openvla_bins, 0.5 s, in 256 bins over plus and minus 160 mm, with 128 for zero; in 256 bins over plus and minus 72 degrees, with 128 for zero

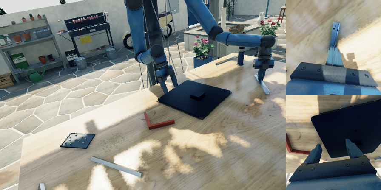R 162 -42 1030, 38 90 21, 74 -43 52, 78. L 727 -104 1097, 16 86 48, 95 -1 -30, 1. Base. Camera 1342, -16 -86 -49

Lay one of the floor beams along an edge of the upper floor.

128 128 128 128 128 128 213 112 91 103 128 130 129 0 128 128 128
